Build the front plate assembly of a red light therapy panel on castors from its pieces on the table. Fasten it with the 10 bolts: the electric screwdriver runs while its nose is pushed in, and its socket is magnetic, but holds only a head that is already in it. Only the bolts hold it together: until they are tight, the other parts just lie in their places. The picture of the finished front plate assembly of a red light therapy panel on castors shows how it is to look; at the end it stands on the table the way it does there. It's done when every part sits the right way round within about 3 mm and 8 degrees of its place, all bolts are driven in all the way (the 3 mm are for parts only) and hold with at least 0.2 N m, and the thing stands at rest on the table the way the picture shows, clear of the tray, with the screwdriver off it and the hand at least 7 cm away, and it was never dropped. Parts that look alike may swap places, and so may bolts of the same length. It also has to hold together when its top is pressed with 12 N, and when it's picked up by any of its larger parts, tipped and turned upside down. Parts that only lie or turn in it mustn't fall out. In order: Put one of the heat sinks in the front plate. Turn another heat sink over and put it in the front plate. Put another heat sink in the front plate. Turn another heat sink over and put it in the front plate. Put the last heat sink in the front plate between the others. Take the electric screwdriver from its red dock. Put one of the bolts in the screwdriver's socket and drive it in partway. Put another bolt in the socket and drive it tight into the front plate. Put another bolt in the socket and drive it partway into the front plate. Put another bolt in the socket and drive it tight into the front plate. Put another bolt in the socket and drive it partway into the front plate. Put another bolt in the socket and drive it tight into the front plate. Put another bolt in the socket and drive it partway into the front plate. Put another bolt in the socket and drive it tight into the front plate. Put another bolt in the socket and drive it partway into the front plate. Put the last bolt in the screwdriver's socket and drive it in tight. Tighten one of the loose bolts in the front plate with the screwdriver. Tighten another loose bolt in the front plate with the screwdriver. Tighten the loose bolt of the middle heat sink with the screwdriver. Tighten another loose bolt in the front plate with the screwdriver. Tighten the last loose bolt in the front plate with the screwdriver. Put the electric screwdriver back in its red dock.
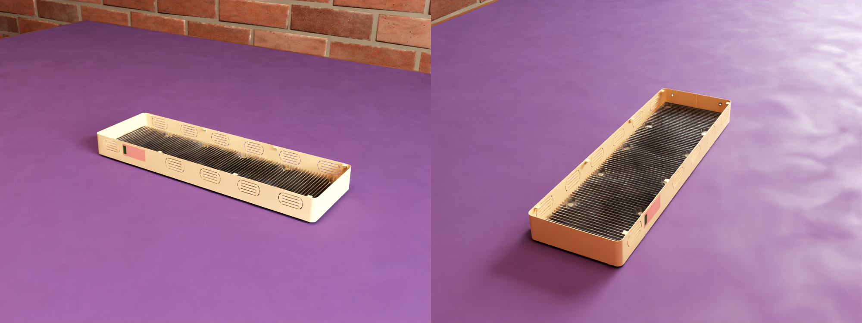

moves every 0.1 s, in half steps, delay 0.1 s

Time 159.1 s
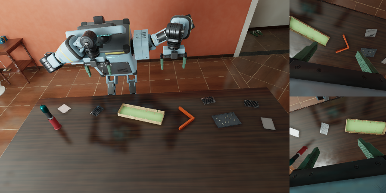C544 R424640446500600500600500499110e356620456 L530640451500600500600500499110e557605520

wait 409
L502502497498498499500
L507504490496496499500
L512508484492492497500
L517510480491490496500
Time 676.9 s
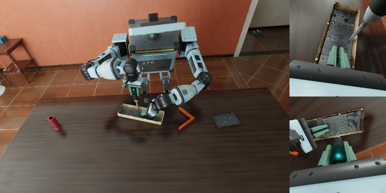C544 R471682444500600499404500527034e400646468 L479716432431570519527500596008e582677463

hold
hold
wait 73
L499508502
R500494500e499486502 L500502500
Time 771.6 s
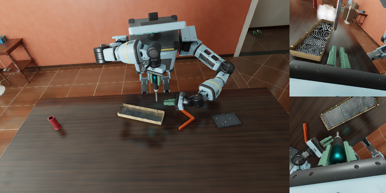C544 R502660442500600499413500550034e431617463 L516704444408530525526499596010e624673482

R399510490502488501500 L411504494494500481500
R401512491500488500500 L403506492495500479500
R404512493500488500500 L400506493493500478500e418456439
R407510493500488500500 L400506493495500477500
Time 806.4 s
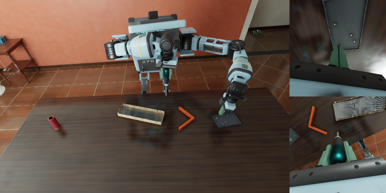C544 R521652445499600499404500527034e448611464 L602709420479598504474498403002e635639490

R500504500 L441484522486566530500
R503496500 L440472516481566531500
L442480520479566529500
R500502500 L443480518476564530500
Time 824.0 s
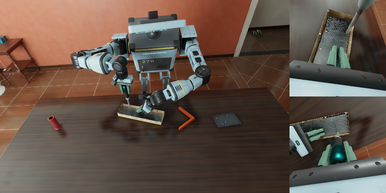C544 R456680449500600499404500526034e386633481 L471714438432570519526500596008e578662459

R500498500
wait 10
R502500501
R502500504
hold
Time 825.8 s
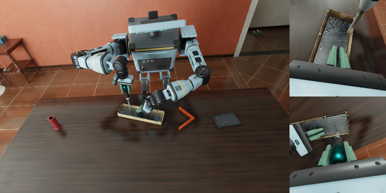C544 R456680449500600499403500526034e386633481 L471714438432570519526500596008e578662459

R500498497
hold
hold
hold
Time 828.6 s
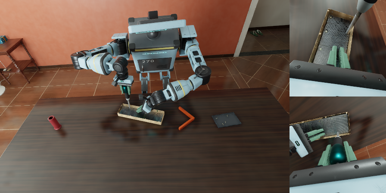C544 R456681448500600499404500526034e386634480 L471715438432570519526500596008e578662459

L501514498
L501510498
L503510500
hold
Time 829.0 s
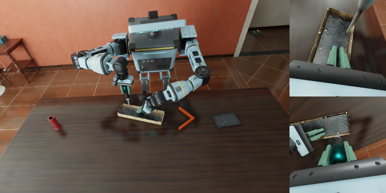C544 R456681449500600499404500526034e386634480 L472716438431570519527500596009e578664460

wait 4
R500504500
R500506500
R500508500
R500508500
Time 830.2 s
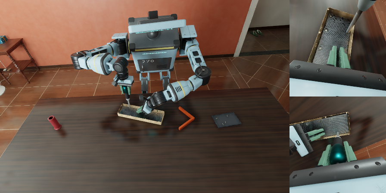C544 R457682449500600499404500526034e386634480 L472716438431570519526500596009e579664460

hold
R501510498
hold
hold
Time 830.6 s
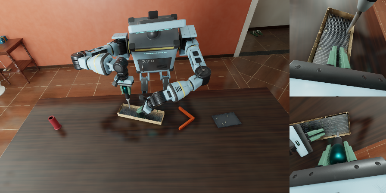C544 R457682449500600499404500526034e386634480 L472716438431570519526500596009e579664460

hold
R500510500
hold
hold
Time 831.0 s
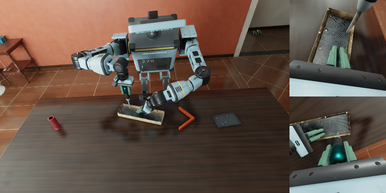C544 R457682449500600499403500526034e386634480 L472716438431570519526500596009e579664460

hold
R498510499
hold
R500510500
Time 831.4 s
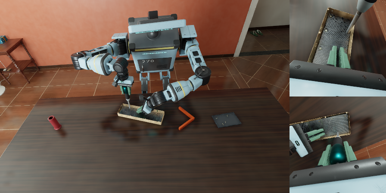C544 R457683449500600499403500526034e386634480 L472716438431570519526500596009e579664460

hold
R500510500
hold
hold
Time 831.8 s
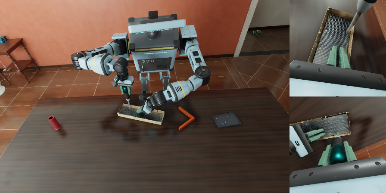C544 R457683449500600499403500526034e386634480 L472716438431570519526500596009e579664460

R500512500
hold
hold
hold
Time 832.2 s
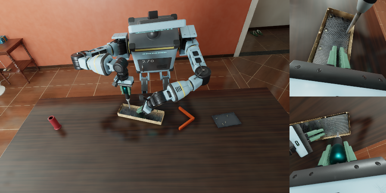C544 R457683449500600499403500526034e386634480 L472716438431570519526500596009e579664460

hold
hold
hold
hold
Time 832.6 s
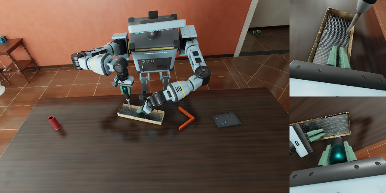C544 R457683449500600499403500526034e386634480 L472716438431570519526500596009e579664460

hold
hold
hold
hold
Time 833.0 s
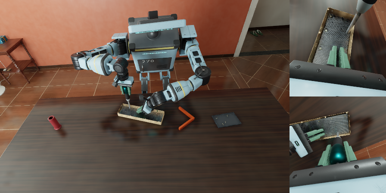C544 R457683449500600499403500526034e386635480 L472716438431570519526500596009e579664460

hold
hold
Re519650477
hold
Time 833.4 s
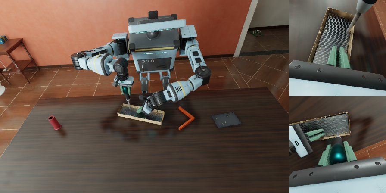C544 R457683449500600499403500526034e386635480 L472716438431570519526501596009e579664460

R497512498
hold
hold
hold
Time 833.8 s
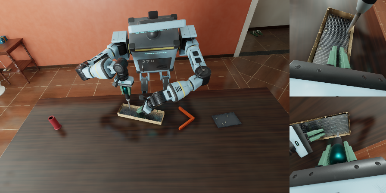C544 R457683449500600499403500526034e389653477 L472716438431570519526500596008e579664460

R501506498e496494502
R501500498
R500496500e495484504
R500494500
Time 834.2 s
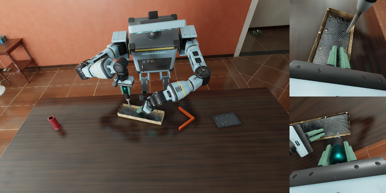C544 R457682448500600499403500526034e389651477 L472716438431570519526500596008e579664460

R500492500e495482504
R501490498
hold
hold
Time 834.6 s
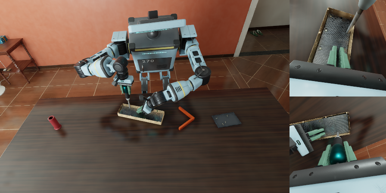C544 R457681448500600499403501526034e388648477 L472716438431570519527500596008e579664460

hold
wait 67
R500496500e497490500 L503506500
R500494500 L501498498
R500488500e498480503 L506488499500500497500
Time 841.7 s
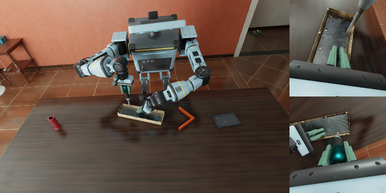C544 R457681449500600499403500526034e388647477 L472716438431570519527500596008e579664460

R501480498 L513474499497502498500
R500476500e499472502 L528468498492506497500
R502476501 L548470495489510495500
R508472499e507470497 L567470491486514492500
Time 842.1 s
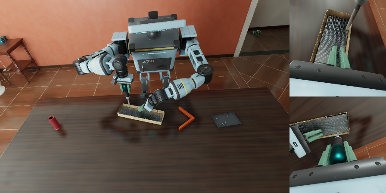C544 R457677448500600499403500526034e388642478 L476711438433572518530503595008e581660459

R520472497 L586476490480518491500
R529478494e522468486 L596484489478520489500
R536484491e529464484 L599488489478522489500e566480517
R542480488 L596482485478522489500
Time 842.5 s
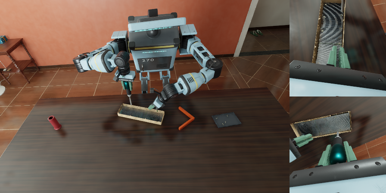C544 R462672447500600499403500526034e391636476 L495705435441579515543515589008e594653462

R546482491e539480476 L599488489479522488500
R548476487 L596478485478522489500
R546482486 L600484487482524487500
R546482486 L604482485482524487500
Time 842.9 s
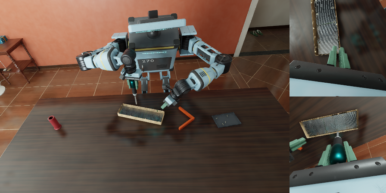C544 R472668445500600499403500526034e399631471 L517702432450586511559525577008e608649467

R545482488 L604484485482524487500e551478531
R544482490e543484484 L602488487482524487500
R545482488 L601492486483526486500
R547480489e542474488 L602496487483526486500
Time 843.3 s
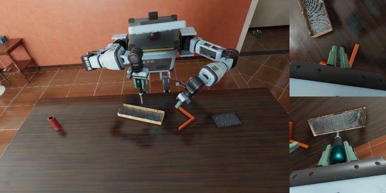C544 R482664442500600500404500526034e409628466 L540699429460591507574528561008e620645474

R546486494e542468493 L605510491486524485500
R546484498 L605516491486526485500
R545482502 L600518490486526485500
R545480505e542478496 L600516487489526485500
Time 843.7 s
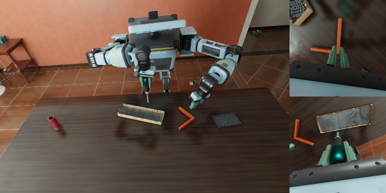C544 R492661441500600500403500526034e418622464 L563701427471596503587526541008e629644482

R546482508 L600518487490526483500
R547482509 L600516487490526483500
R549480507 L602514487490528483500e522496528
R546480508 L601512488490528483500
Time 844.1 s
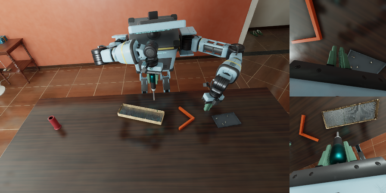C544 R502657442500600499403500526034e428618463 L585705424482598499596517521008e635645489

R546482508 L600512490492526484500
R547480509 L596516489492526484500
R547482509 L591522486492524484500
R544484507 L574522486492520487500e508500513
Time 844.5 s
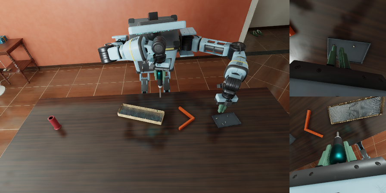C544 R513653444500600499403500526034e438616463 L607708421493600495600507500008e639645495

R538484505 L556522490494516491500
R528488505 L533518494496510495500
R519492504 L516516499498504496500
R510494503 L506508499
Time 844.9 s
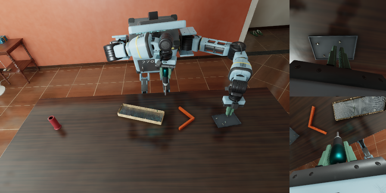C544 R520651445500600499403500526034e447614464 L618713419498600492599501489008e640646497

R504496501 L500504500
hold
hold
hold
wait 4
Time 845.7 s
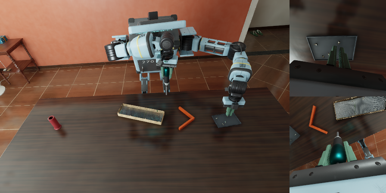C544 R521650445500600499403500526034e448614464 L618714419499600491599500489008e640647497

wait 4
L502504501
L502512501
L502518501
L501518498
L501516498
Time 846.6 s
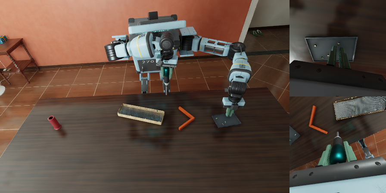C544 R521650445500600499404500526034e448614464 L618716419499600491599500489008e640647497

L500514500
L500512500
L498510499
L498508499
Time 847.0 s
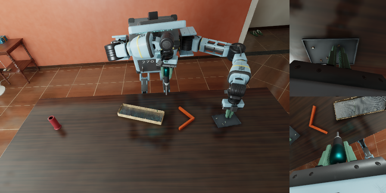C544 R521650445500600499404500526034e448614464 L618719419499600491599500489008e640649496

L500504500
hold
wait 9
L500502500500500500492
hold
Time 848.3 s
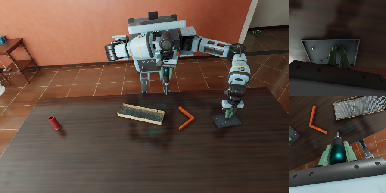C544 R521650445500600499403500526034e448614464 L618720419499600491599500489009e640649496

hold
hold
hold
hold
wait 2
